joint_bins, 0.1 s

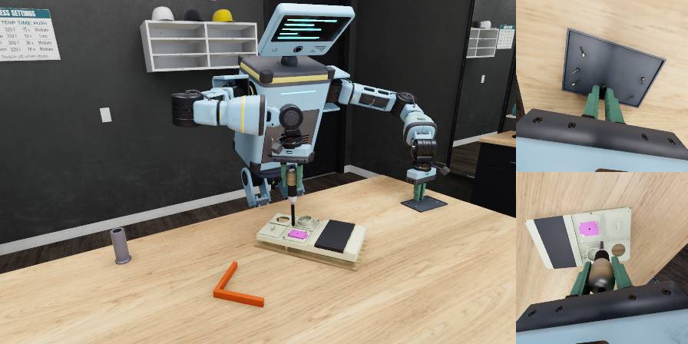R joints 110 51 -96 113 -92 84 -70, 446 -236 959, 0 1 -100, -75 -66 -1, 34. L joints 88 56 -98 91 -103 65 37, 472 359 778, 0 0 -100, -3 -100 0, 12. Torso joints 462. Base. Camera 1203 -731 1294, -85 42 -31, 46 89 -5

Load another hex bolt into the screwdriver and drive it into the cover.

128 128 128 128 128 128 128 0 128 127 128 127 128 128 128 28 128 128 128 128
